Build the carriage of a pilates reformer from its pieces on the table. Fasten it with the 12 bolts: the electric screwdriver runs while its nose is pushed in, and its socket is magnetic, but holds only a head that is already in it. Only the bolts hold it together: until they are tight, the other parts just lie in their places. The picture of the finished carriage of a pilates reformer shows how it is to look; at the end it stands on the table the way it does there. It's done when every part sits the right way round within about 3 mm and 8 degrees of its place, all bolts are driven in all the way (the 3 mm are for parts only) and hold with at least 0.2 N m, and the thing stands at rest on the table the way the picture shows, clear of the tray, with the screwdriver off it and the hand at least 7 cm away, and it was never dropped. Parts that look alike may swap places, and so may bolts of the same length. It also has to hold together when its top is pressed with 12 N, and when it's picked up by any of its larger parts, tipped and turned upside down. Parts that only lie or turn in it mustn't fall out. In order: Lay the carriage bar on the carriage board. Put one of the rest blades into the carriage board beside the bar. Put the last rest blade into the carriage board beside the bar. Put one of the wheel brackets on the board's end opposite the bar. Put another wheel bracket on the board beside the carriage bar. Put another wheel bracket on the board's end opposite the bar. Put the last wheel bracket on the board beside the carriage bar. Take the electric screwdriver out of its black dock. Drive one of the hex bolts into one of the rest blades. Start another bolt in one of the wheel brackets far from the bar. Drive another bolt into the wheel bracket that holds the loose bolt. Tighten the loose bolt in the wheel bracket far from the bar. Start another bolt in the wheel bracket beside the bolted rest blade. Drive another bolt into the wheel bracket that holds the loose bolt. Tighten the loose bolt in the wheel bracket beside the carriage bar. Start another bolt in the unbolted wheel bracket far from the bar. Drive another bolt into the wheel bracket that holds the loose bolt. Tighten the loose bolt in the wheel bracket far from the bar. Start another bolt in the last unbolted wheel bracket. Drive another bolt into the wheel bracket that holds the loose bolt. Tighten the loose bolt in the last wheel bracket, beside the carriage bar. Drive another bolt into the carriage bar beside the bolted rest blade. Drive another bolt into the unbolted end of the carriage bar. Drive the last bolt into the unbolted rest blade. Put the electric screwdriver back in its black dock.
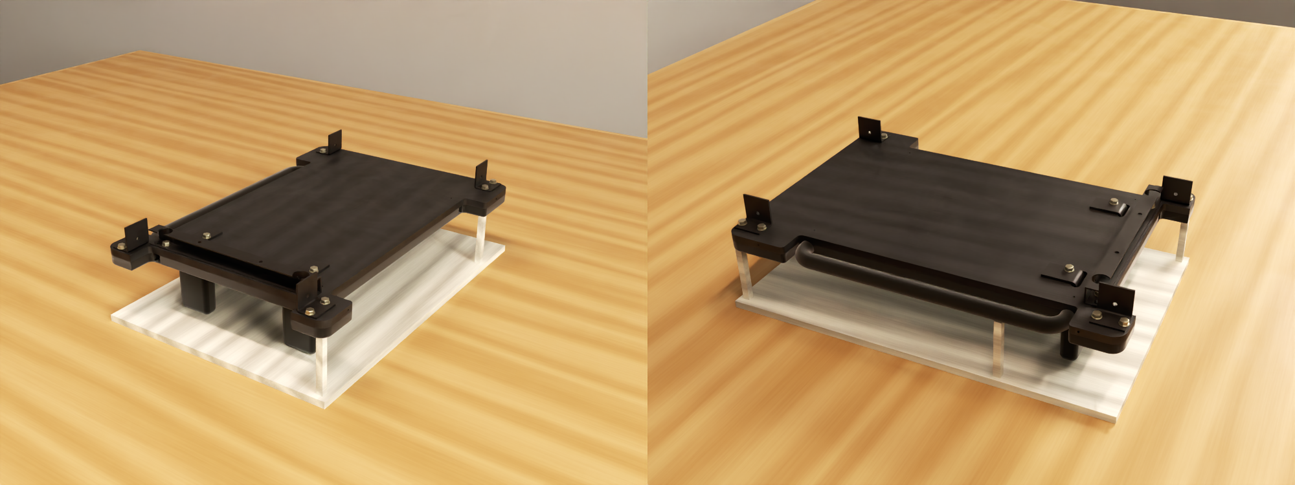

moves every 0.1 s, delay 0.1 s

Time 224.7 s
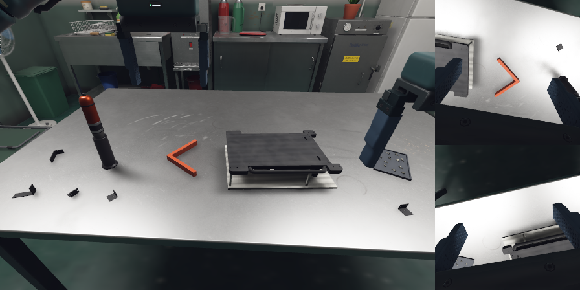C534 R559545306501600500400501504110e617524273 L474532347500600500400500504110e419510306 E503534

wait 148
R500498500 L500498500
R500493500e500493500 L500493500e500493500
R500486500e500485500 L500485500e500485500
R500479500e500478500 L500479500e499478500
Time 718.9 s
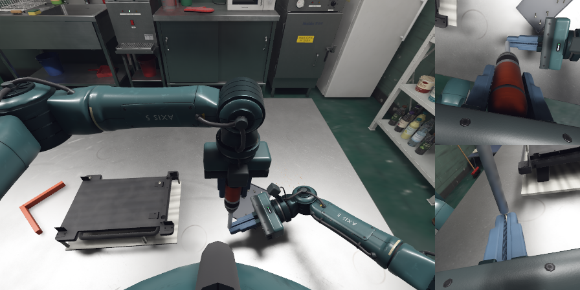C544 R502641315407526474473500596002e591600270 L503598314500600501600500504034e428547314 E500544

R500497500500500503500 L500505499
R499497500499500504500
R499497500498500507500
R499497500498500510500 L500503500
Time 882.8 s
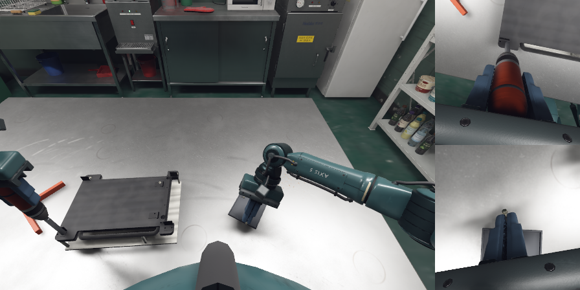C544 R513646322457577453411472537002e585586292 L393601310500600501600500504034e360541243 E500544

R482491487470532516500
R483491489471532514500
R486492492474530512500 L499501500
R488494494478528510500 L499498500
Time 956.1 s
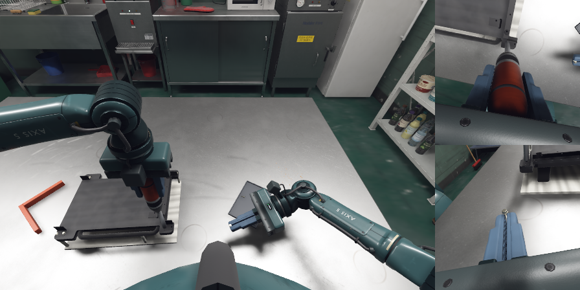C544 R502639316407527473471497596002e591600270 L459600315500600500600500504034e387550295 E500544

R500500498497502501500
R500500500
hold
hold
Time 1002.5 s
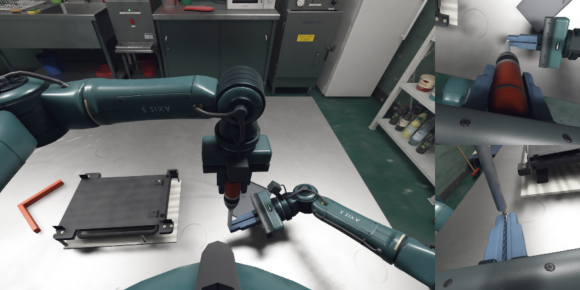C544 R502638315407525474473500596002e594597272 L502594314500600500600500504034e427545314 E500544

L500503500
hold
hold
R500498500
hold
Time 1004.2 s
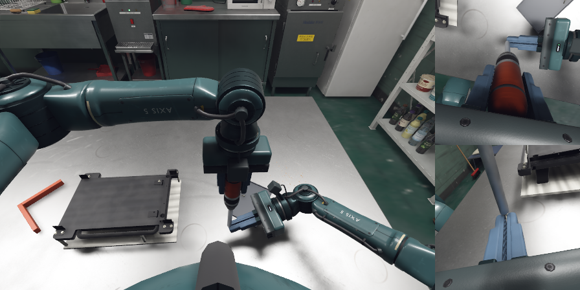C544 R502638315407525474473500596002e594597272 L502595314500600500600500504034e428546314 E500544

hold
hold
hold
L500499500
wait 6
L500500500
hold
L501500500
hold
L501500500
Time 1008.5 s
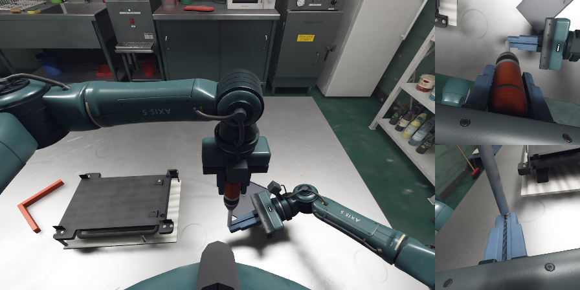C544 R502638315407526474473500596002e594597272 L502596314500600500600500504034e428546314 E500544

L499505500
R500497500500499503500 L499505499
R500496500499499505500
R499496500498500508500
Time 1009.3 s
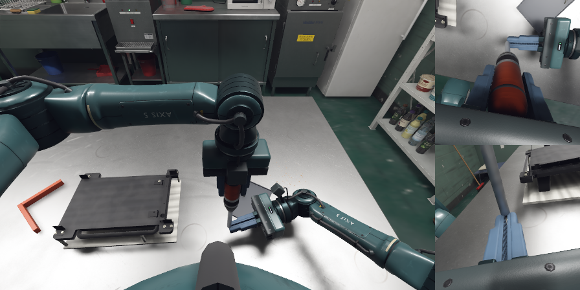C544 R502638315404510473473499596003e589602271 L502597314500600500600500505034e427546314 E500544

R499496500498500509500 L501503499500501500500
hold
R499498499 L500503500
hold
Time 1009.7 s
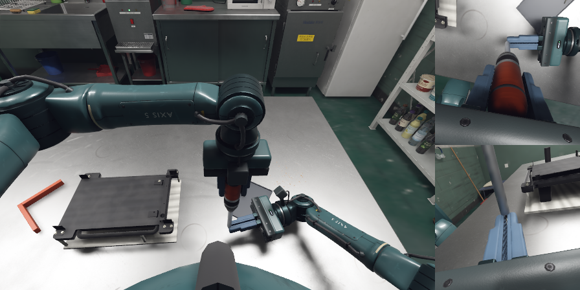C544 R501637315404500473473499596003e586603270 L502597314500600500600500504034e428546314 E500544

R500497500 L500502499
R500498500 L500500500
R500498500 L500499500
L500498500
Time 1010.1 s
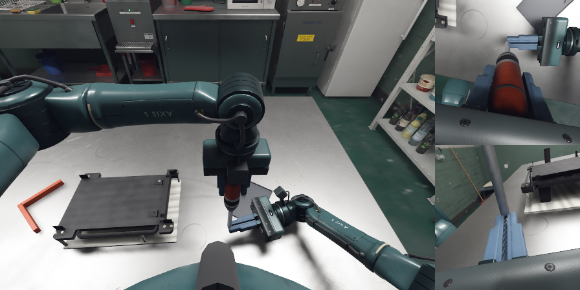C544 R501637315404500473473499596003e586603270 L502596314500600500600500504034e428546314 E500544

R500498500500500501507
hold
R500499500500500500500
hold
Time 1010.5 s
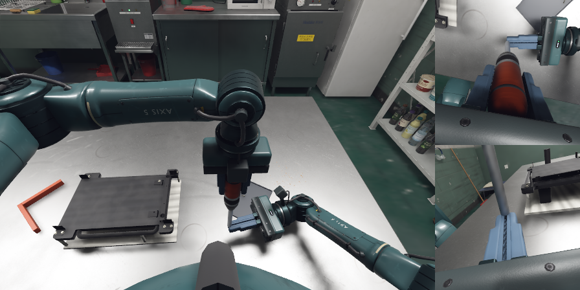C544 R501637315404500473473499596002e586603270 L502595314500600500600500504034e428546314 E500544

hold
hold
L500500500
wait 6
R500500499500500501515
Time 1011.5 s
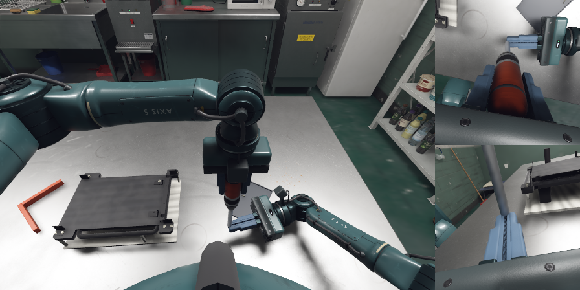C544 R501637315404500473473499596002e586603270 L502595314500600500600500504034e428546314 E500544

R500500499500500501510
R500500500500500500500
L500500499
hold
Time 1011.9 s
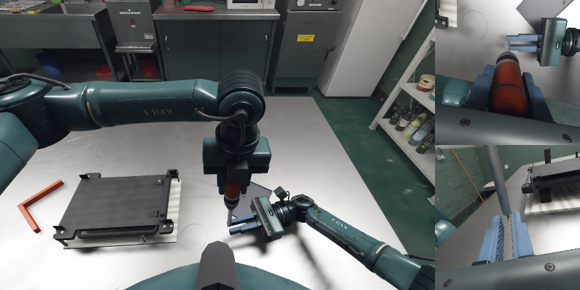C544 R501637315404500473473499596012e586603270 L502595314500600501600500504034e428546314 E500544

hold
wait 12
R503499501 L500497500
R511499504 L498491501
R515495509496499498500 L493488506
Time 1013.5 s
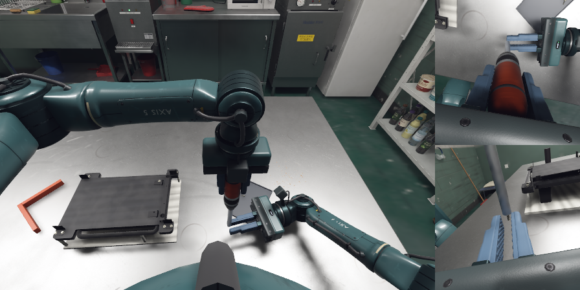C544 R502636315404500473473499596012e587603271 L502595314500600500600500504034e427545314 E500544

R509485515488495493500 L482490516
R501475522481493488500 L472493525
R495467526476493483500 L467494530
R492463528474494480500 L465494532
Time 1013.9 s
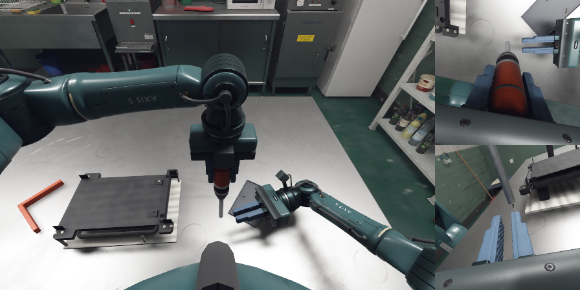C544 R505629323406506466468522592012e587595281 L493591322500600500600500504034e418544312 E500544

R492463528474495478500 L465494532
R493463529473497476500 L465495533
R493465529474500474500 L466495533
R494468528476503473500 L466494532
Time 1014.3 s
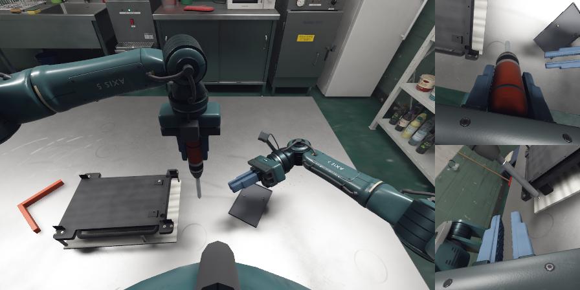C544 R502613336413522455478565573012e582581297 L478590336500600500600500504034e408543309 E500544

R495474525477506472500 L466494530
R497479522478508472500 L466495530
R498484520479510472500 L468495528
R499490517480512472503 L475498522
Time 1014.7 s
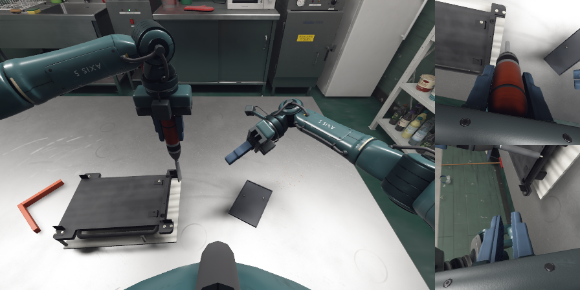C544 R500603346422541452517587547012e576568307 L463588349500600500600500504034e403541306 E500544

R500494515482514472500 L485504513
R501498513483515472497 L495508505
R502500512484517472500 L499505501
R502501513485519472500 L500501500
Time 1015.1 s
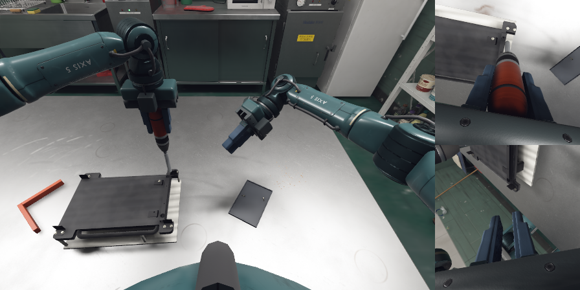C544 R500601353434559454560579515012e570558312 L458590354500600500600500504034e402542306 E500544

R502501513486520473500
R501501512487521474500
R502502511488523475500
R503504510490524475497
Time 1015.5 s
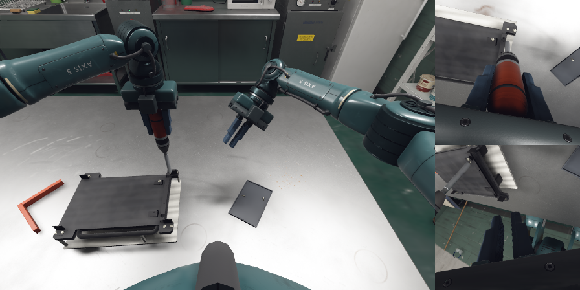C544 R501602358448575459585548479012e563551314 L458590354500600500600500504034e402542306 E500544

R504507507491525475500
R505512504492527475500
R506518501493530473500e498489501
R508525498495533472500 Le500498500
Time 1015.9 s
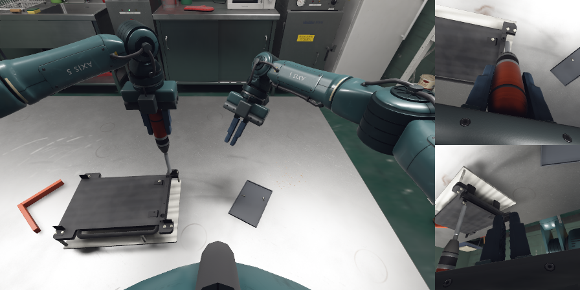C544 R503605361461585465583516447007e561548315 L458590354500600500600500504034e402542306 E500544

R511533495497537471500e504493500
R512538491501541473500 Le499496500
R513545487505543476500e511500499
R513544487508543481500
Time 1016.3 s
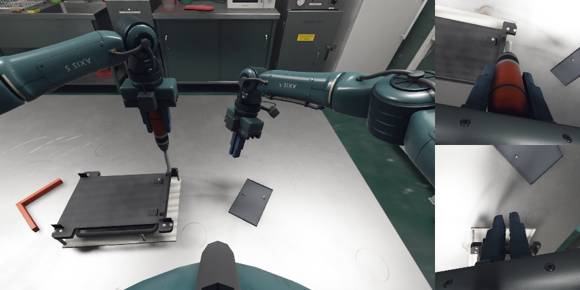C544 R508619358487597480534486407007e563542315 L458589354500600500600500504034e402541306 E500544

R513548485510542487500
R512544488510537492500
R508538490508526497500
R504531494505515499500
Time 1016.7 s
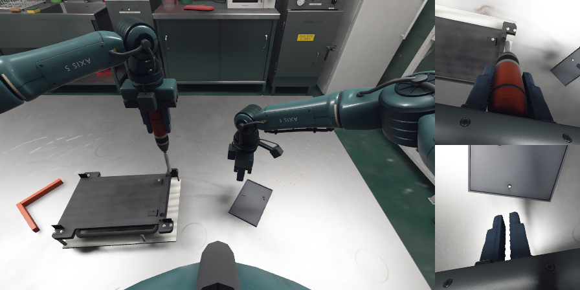C544 R514639352498600499477498403007e566545315 L458589354500600500600500504034e402541306 E500544

R501524498502507500500
R500517499
R500508500
hold
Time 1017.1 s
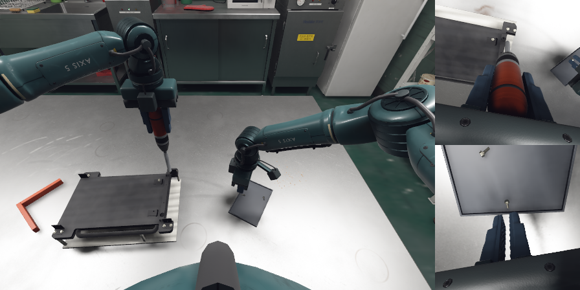C544 R514649351498600502468501405007e564549314 L458589354500600500600500504034e402541306 E500544

hold
hold
hold
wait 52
R501501499500500500505
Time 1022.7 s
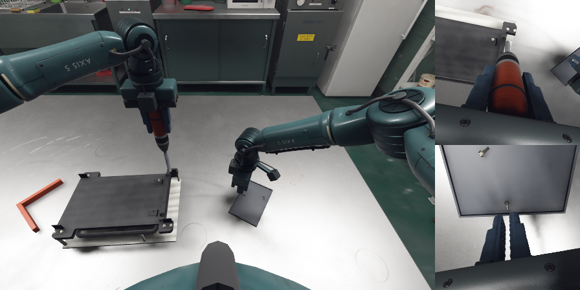C544 R514649351498600502468501405007e564549314 L458589354500600500600500504034e402541306 E500544

R504504498 L496503501
R508507496500501500500 L492508502
R509508495 L493511501
R508508495500501500500 L497510500
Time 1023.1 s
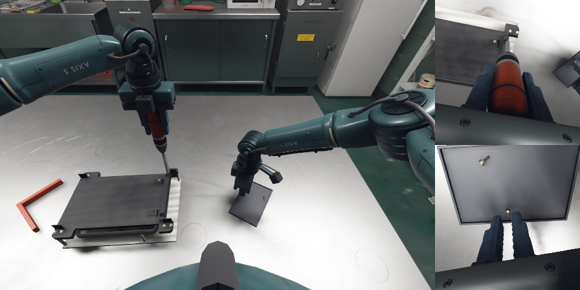C544 R517651350498600502467501406012e566550314 L455592355500600500600500504034e400542305 E500544

R506507497 L499508500
R503506499 L500505500
R500505500500500500503 L500504500
R499504500500500500503 L500504499
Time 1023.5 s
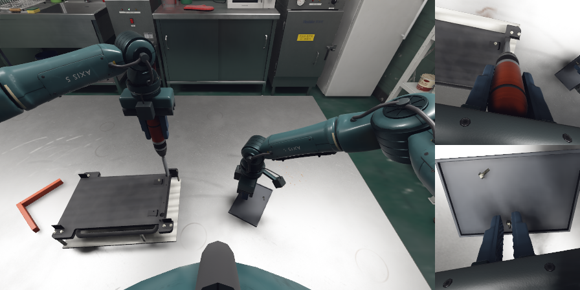C544 R518654349498600502467501406015e567551314 L455595355500600500600500504034e400544305 E500544

R500502500500500500496
hold
L500503500
hold
hold
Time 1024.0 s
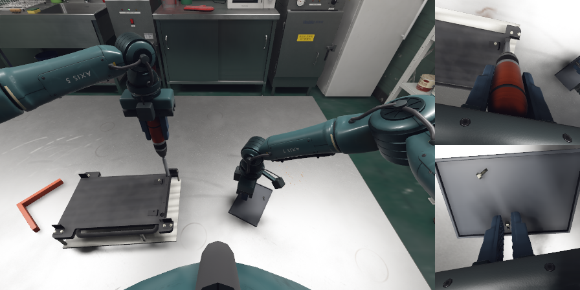C544 R518654349498600502466501406011e566552314 L455595355500600501600500504034e400544305 E500544

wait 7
L500502500
L500500499
L499499499
L499500498
hold
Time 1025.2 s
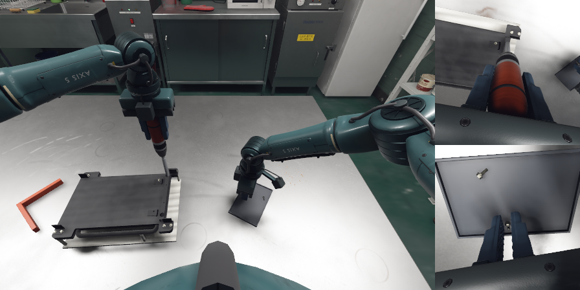C544 R518654349498600502466501406011e567552314 L455595354500600500600500504034e399544305 E500544

L500500498
hold
hold
hold
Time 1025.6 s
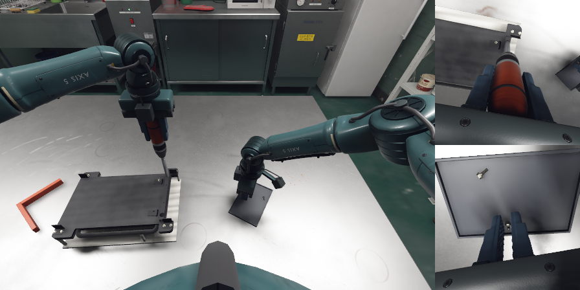C544 R518654349498600502466501406011e567552314 L455595354500600501600500504034e399544305 E500544

L500499500
hold
L501500501
hold
L500500501
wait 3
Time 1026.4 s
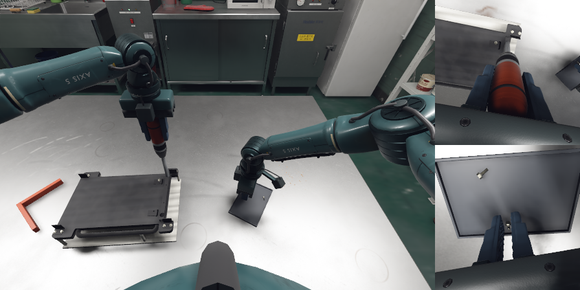C544 R518654349498600502466501406011e567552314 L455595354500600500600500504034e400544305 E500544

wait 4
L501500500
hold
hold
L500500500
hold
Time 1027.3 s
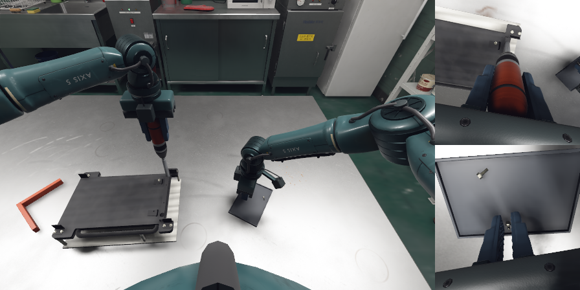C544 R518654349498600502466501406011e567552314 L455596354500600500600500504034e400544305 E500544

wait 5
L500500500
L500501500
L500502500
hold
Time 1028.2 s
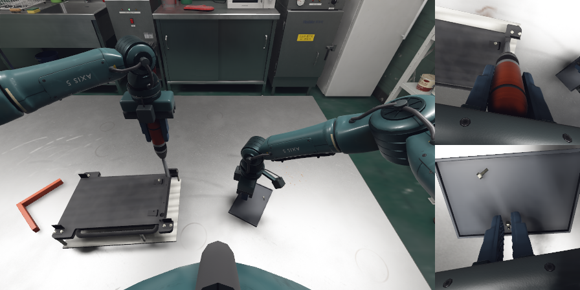C544 R518654349498600502466501406011e567552314 L455596354500600500600500504034e400545305 E500544

hold
hold
L500500500
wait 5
R500501500500500500497 L500501500
L500502500
L500503499
L500504499
L500505499
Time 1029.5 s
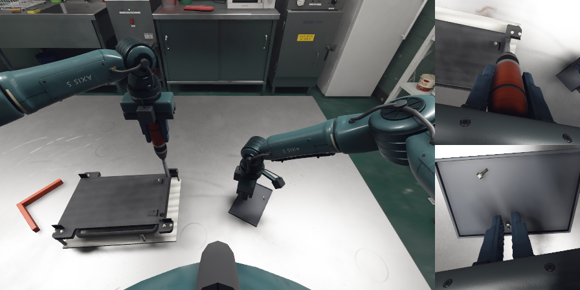C544 R518654349498600502466501406011e566552314 L455597354500600501600500504034e399545305 E500544

L499506499
R501499500500500500497 L499506499
R501496500
R503494499
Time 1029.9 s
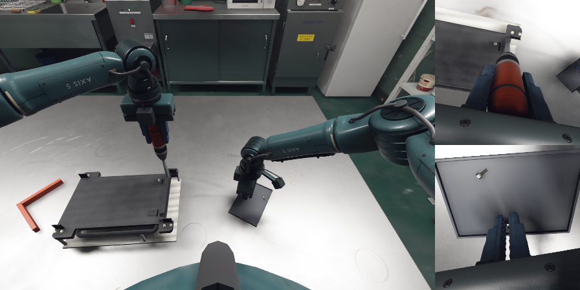C544 R518654349498600502466501406006e567551314 L455598354500600501600500504034e399545305 E500544

R507495497500500500507
R508499496
R505503498
R501504500
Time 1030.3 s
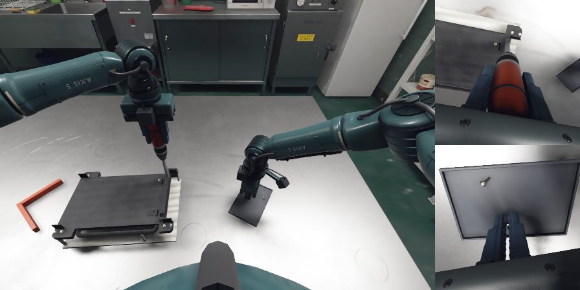C544 R521653348498600502466501406006e570550314 L455598354500600501600500504034e399545305 E500544

R500504500 L499505500
R500503500500500500514
R500502500500500500505
L500505499
